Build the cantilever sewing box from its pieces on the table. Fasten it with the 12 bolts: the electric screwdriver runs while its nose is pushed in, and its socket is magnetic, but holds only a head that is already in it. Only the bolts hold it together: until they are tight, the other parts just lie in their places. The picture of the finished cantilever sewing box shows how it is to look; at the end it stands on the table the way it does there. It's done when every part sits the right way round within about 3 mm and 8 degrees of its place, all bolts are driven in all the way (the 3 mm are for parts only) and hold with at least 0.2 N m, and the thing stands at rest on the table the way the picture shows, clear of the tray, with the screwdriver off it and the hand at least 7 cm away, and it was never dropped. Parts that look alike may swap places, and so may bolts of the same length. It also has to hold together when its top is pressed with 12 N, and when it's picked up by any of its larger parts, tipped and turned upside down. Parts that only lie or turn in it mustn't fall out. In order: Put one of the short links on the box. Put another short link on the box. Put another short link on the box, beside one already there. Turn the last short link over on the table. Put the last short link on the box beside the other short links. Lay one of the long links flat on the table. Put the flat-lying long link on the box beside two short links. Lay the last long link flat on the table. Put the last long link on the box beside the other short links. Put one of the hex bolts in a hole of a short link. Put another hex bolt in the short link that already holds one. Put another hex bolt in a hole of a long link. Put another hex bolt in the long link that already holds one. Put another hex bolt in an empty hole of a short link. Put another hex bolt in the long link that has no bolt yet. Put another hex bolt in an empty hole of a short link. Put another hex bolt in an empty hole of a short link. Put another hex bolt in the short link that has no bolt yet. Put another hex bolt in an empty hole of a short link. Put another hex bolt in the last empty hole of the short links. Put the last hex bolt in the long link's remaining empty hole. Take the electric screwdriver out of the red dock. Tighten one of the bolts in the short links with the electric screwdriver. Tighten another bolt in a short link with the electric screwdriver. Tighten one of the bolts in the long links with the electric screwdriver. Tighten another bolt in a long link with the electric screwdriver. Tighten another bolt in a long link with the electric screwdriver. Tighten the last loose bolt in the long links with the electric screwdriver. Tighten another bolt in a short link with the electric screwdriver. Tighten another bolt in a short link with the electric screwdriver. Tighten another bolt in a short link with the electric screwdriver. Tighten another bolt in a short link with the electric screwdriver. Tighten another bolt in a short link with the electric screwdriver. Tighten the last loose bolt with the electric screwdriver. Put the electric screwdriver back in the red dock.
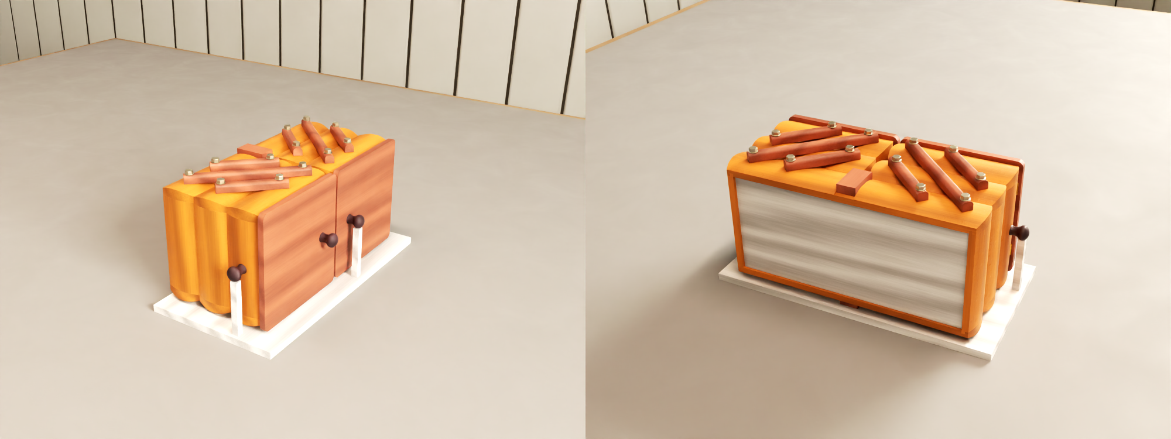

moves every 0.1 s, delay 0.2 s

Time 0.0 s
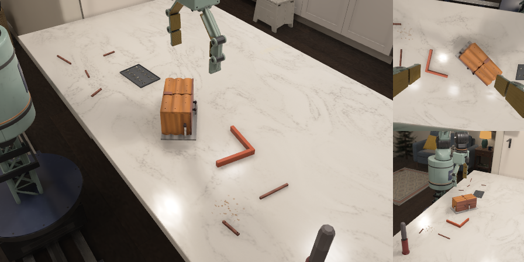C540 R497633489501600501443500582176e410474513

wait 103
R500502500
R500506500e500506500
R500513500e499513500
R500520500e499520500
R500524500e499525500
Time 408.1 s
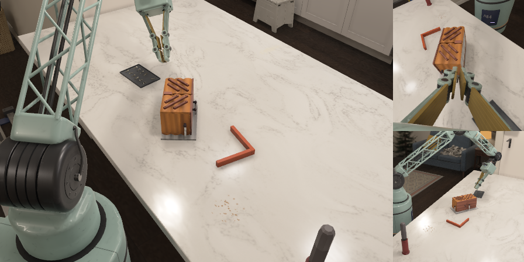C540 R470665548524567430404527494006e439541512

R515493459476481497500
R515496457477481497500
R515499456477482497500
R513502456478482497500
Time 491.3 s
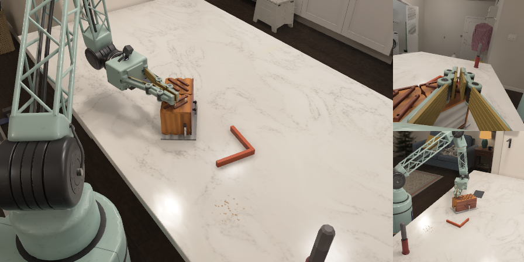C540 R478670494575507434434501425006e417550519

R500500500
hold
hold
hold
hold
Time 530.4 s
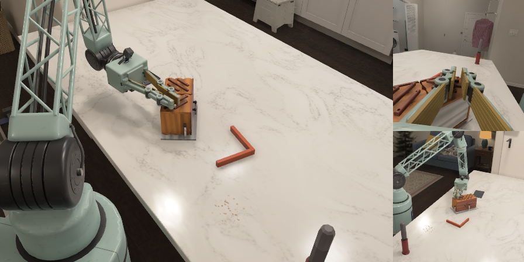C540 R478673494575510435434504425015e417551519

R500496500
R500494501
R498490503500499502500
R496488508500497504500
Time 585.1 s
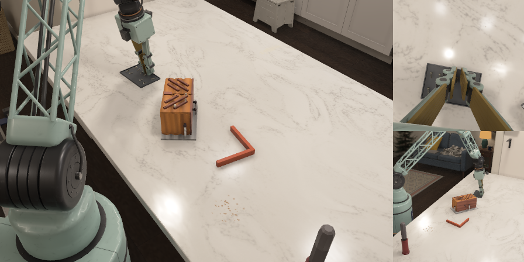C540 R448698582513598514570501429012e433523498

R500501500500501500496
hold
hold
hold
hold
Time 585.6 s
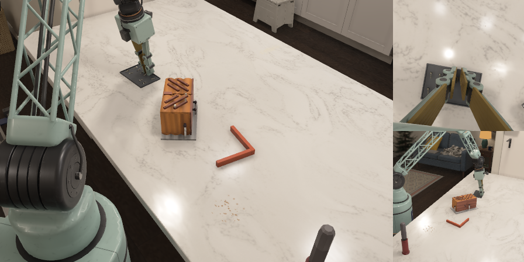C540 R448698582513598514570501428007e433523498

R500501500500500500497
hold
hold
hold
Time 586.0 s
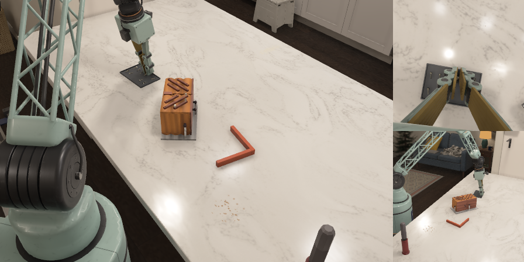C540 R448698582513598514570501428006e433523498

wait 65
R500499500
R500498500
R501494499500500499500
R501489497500501498500
R502483492500503496500
R503478487500506493500
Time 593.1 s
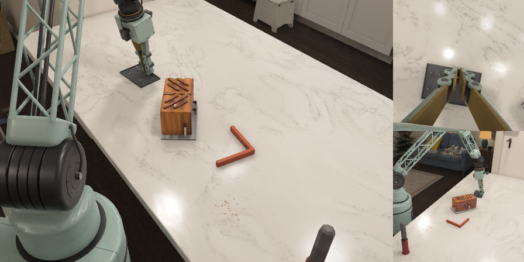C540 R449697582514598514570500428006e432521496

R504474480500508490500
R506471474500511487500
R508470468499513484500
R510470464499515481500
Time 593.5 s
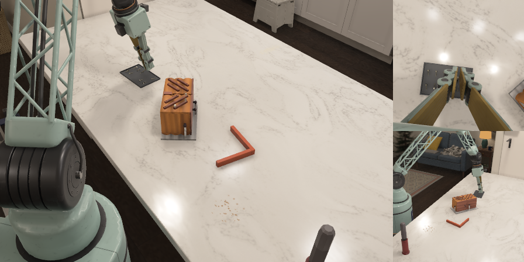C540 R450687575525596513563495422006e427514488

R510471461499517479500
R510472459499518477500
R511476459499519477500
R512479457499519477500
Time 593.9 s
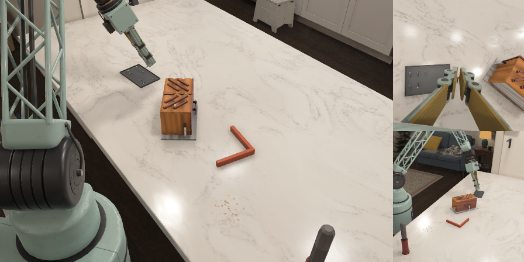C540 R454675559549587506541483411006e416508482

R512481457498519476500
R511485457498519476500
R510489457498519477500
R511490457498520477500
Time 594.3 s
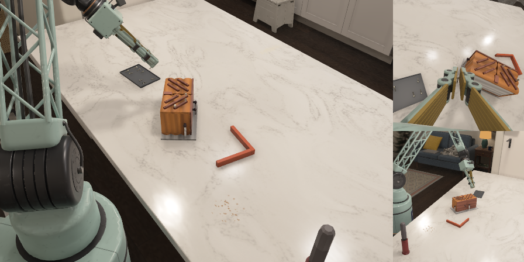C540 R458667543570571493514477404006e410510483

R510493457498520477500
R510496457498520476500
R509498456498520476500
R510501457498520477500
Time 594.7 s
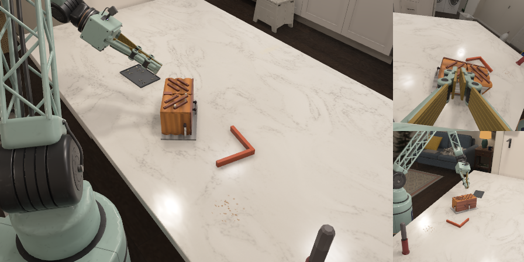C540 R463663523584545470478479405006e403522495

R509504458498519478500
R509508462498517480500
R508511467499515483500
R506512473499513486500
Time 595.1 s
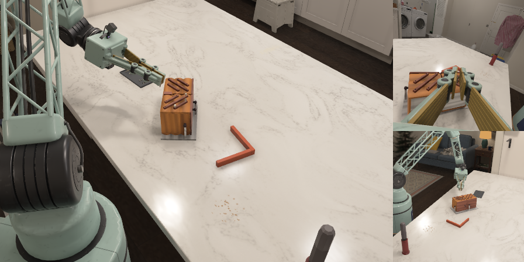C540 R467663507584523451452489413006e404535506

R504512480499510490500
R503511488499506493500
R501508493500504496500
R500506497
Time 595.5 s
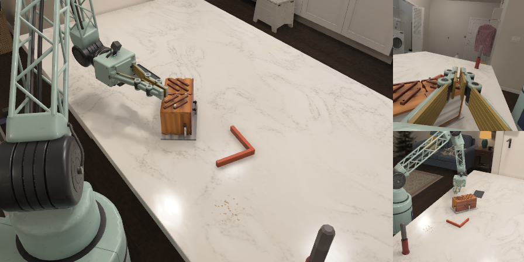C540 R470669496577505436436500423006e410552519

R500503499
R500501500500500501500
hold
hold
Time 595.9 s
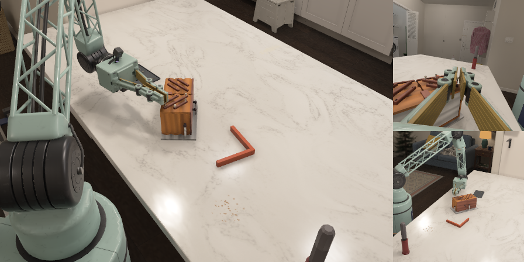C540 R470671494575503434434502425006e410554521

hold
hold
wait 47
R500500500499500501500
hold
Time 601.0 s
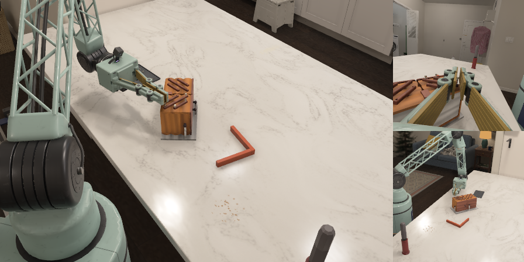C540 R470671494575504434434501425006e410553521

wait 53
R500501500
R500502500
R500502500
R500502500
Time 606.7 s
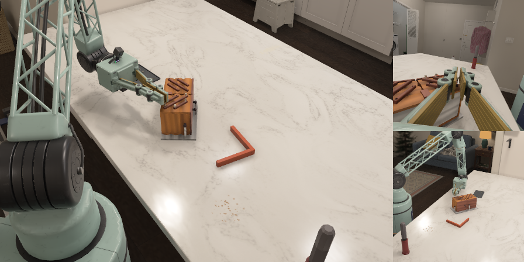C540 R470671494575504434434500425006e410554521

hold
R500501500
hold
hold
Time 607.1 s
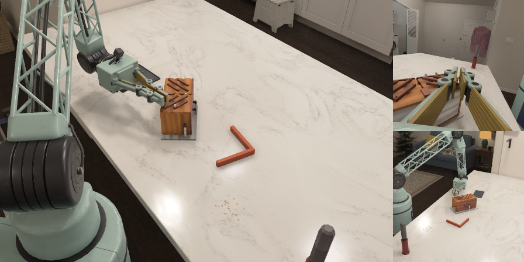C540 R470672494575504434434500425006e410554521

hold
hold
hold
hold
